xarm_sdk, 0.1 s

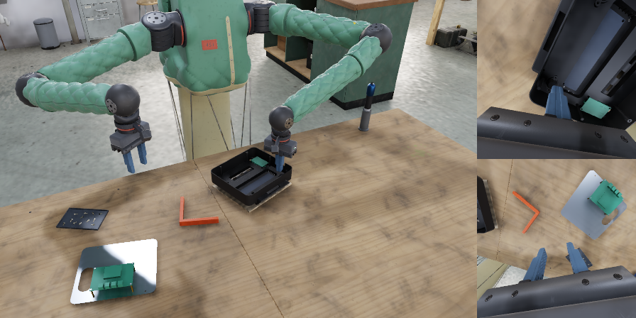R 732 -482 272, 0 0 -100, 58 -81 0, 40. L 687 21 76, 0 0 -100, -82 -58 0, 0. Camera 1693 -548 913, -76 31 -57, 39 92 -2
right.set_servo_cartesian([731.9, -482.4, 271.6, -179.8, -0.1, 35.5])
right.set_gripper_position(310)
left.set_servo_cartesian([686.5, 21.1, 75.8, -179.9, 0.1, -54.7])
left.set_gripper_position(0)

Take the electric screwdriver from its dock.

left.set_servo_cartesian([685.6, 24.2, 101.3, -179.9, 0.1, -54.7])
